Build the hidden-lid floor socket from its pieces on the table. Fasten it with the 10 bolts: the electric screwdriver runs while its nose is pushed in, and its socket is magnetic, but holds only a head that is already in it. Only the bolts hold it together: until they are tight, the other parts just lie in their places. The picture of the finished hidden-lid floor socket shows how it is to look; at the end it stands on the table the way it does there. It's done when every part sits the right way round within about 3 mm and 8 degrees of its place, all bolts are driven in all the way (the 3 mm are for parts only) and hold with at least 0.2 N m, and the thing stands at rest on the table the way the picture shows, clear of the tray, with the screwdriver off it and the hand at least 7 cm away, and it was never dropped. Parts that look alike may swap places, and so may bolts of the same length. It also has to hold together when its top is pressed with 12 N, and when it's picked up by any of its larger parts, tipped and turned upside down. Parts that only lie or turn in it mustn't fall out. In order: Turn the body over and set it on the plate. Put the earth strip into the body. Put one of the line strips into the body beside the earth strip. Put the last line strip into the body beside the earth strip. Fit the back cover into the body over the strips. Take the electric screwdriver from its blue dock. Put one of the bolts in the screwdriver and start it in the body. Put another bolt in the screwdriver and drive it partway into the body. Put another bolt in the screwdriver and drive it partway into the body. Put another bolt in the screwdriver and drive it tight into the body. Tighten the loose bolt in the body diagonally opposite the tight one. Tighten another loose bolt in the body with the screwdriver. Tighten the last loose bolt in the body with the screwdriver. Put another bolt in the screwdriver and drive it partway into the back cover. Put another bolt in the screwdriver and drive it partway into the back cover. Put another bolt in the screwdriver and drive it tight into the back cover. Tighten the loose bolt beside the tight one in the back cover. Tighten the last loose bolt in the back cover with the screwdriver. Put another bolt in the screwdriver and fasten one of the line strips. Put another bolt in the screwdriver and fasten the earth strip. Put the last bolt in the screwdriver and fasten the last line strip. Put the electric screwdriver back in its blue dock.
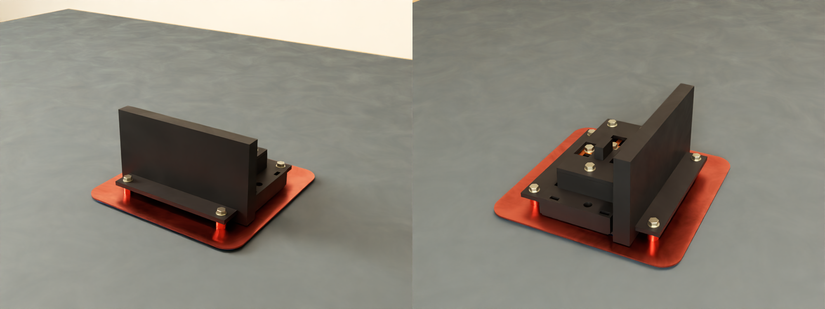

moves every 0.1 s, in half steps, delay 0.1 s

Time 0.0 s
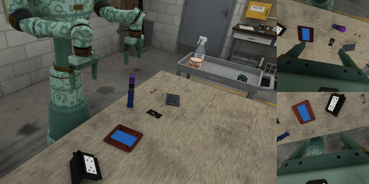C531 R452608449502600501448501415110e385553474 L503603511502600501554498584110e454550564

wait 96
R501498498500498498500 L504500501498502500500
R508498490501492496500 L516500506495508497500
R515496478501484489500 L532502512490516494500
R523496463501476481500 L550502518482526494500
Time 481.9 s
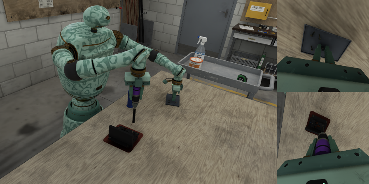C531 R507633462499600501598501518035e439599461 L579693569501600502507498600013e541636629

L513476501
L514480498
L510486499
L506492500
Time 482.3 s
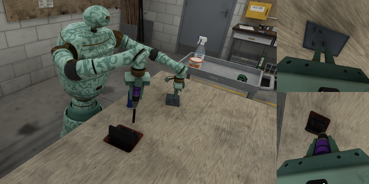C531 R507633462499600501598501518035e439599461 L582688569501600502507498600013e542634627

L504496501
L502496500
L500496500
L500496502
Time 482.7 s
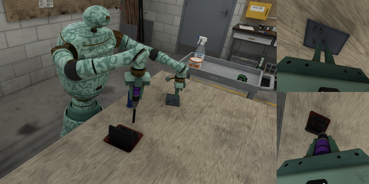C531 R507633462499600501598501518035e439599461 L583688569501600502507498600013e542633626

hold
hold
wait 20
L499502502500498500496
L499508502500496500500
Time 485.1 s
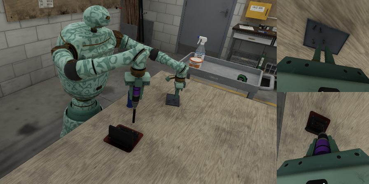C531 R507633462499600501598501518035e439599461 L583688569501600502507498600013e542633626

L499514502500492500500
L499518502500490498500
L499518502500492498500
L499514502500496500500
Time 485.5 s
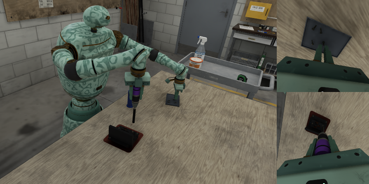C531 R507633462499600501598501518035e439599461 L583691569501600502502498600009e541634627

L499512502500498500500
L499510502
L499508502
hold
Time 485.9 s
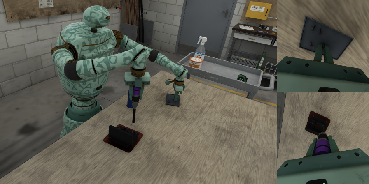C531 R507633462499600501598501518035e439599461 L583694570501600502500498600009e541636627

L500502500
L500500500
L498500500500500500491
hold
hold
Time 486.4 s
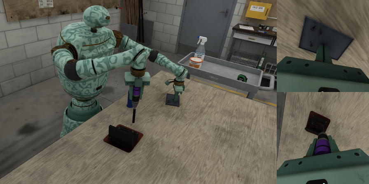C531 R507633462499600501598501518035e439599461 L583694570501600502500498600003e541636627

hold
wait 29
R500496500500500500490
R499496504 L500494500
R497494511 L498486500
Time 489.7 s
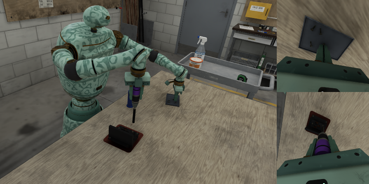C531 R507633462499600501598501518035e439599462 L583694570501600502500498600003e541636627

R494492518 L490476492495496503500
R492490525 L477470481490494511500
R492488535 L456472466485490520500
R491488544 L435478449478484528500
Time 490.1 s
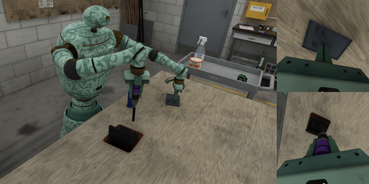C531 R506632466499600501598501518035e439598461 L580690568498600498498502600003e541635627

R486486549 L421482436472480536500
R483484554 L411486428470478543500
R483484556 L405486427471478547500
R483484556 L403486428471478549500
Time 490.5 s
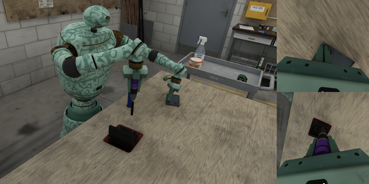C531 R504630476499600501598501518035e437595461 L564687554475594478482517597003e541637627

R483484556 L405484427471480549500
R484484558e506488507 L407484427474480550500
R485486555 L409482428476482552500
R487490553 L409482428477484554500
